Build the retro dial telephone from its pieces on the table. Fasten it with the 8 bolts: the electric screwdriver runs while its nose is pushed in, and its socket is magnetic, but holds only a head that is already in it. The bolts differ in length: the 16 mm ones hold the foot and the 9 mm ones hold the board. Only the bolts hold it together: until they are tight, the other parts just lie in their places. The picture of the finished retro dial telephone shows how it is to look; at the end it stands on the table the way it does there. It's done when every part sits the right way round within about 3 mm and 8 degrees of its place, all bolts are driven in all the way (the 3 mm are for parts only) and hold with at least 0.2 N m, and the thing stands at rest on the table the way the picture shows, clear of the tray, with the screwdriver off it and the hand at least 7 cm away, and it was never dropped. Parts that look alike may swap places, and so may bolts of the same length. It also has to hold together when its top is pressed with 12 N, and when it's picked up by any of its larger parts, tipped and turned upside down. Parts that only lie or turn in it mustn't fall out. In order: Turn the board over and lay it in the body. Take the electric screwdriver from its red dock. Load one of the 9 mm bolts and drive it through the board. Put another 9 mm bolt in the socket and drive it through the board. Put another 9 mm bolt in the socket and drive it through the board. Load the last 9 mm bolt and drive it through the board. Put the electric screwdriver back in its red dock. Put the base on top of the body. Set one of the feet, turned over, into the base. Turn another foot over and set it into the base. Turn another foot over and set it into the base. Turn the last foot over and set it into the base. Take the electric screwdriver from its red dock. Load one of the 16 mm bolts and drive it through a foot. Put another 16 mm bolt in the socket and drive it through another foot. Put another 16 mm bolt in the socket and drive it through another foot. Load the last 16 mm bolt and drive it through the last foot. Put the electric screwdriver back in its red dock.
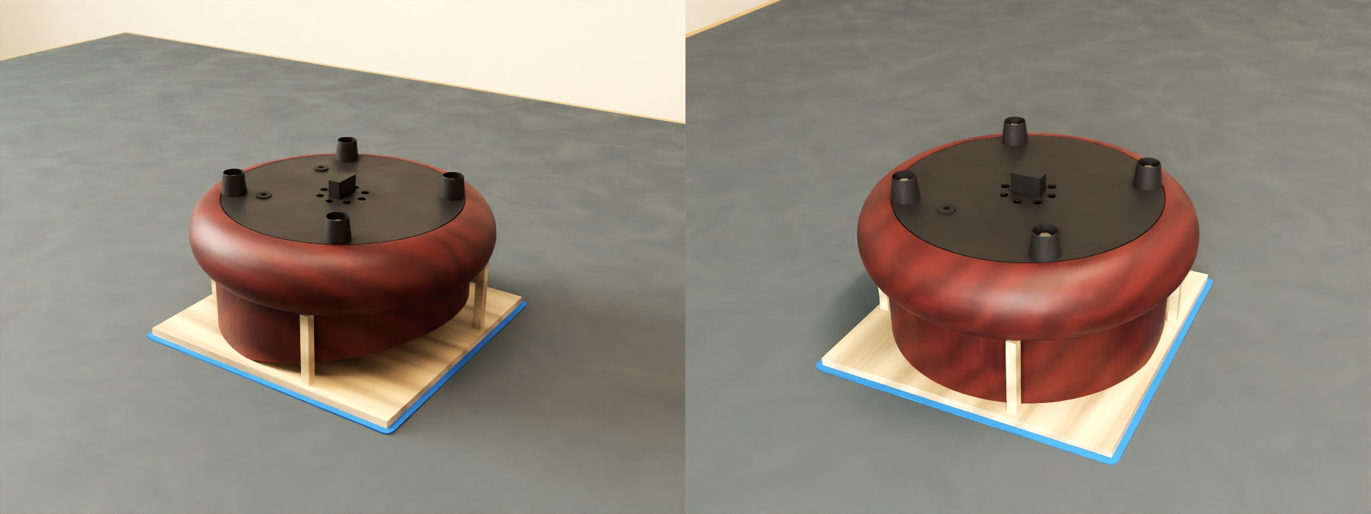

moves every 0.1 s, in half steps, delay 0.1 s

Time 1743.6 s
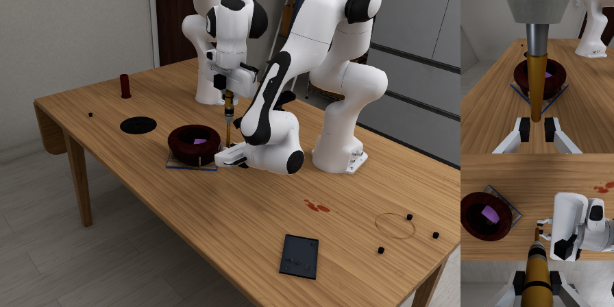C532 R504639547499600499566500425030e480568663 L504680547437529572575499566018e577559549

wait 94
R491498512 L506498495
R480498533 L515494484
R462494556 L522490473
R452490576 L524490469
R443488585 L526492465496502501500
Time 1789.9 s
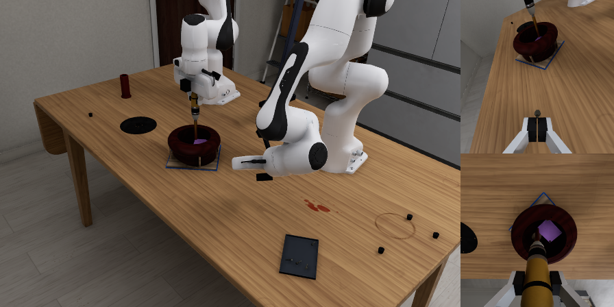C532 R474662594499600500566500425030e482552696 L518681526442550564581526553002e585557550

L453488580557482492500
L460494567541488494500
L467498550520496497500
L475502534
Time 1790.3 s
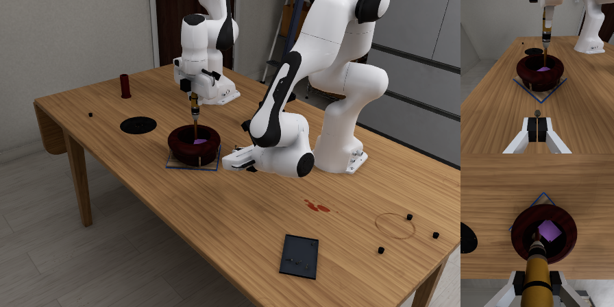C532 R474662594499600500566500425030e482552696 L509679541437530571575500566002e581559547

L482504526
L484506519
L485506516
R501498502 L491506512
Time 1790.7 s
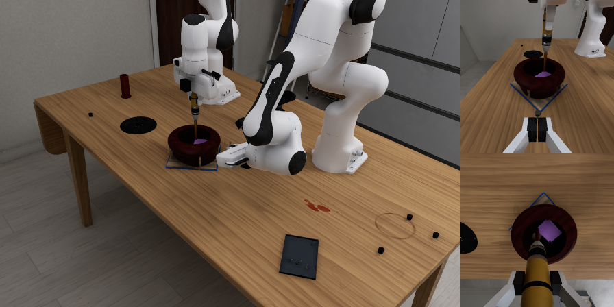C532 R474662594499600500566500425030e482552696 L505680546437529572575500566002e579559548

R501482502 L496502505
R501470502
R500462500
R500456500
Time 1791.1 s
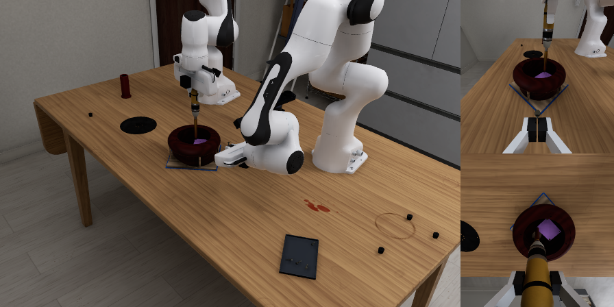C532 R474658594499600499566500425030e483551698 L504681547437529572575500566002e578560548

R500456500
R499456498
R500458497
R508454487
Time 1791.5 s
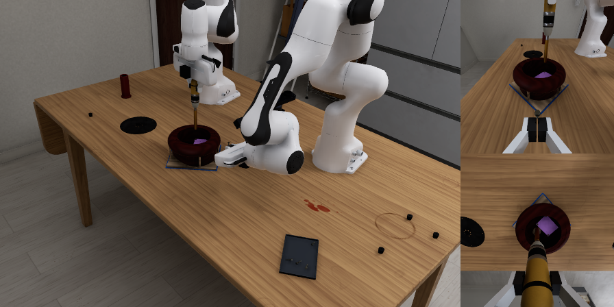C532 R474650594499600499566500425030e485550702 L504681547437529572575500566002e578560548

R516446475
R528440457
R537438440
R545442426
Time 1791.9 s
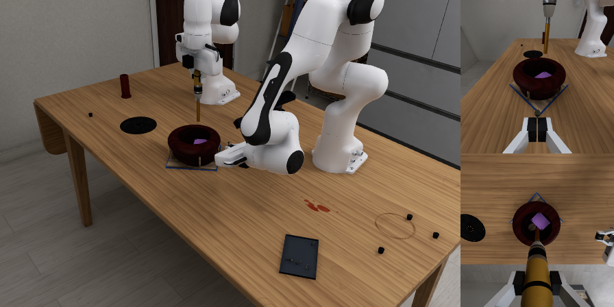C532 R478638587499600499566500425030e485550703 L504681547437529572575500566002e579560548

R547448422
R550458420
R555464419
R555474416
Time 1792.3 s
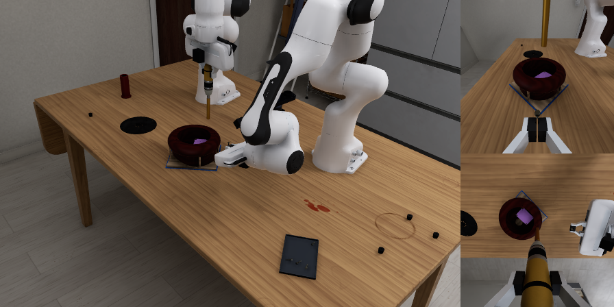C532 R488628571499600500566500425030e482553691 L504681547437529572575500566002e579560548

R555482416
R551496417
R547510422
R537522442
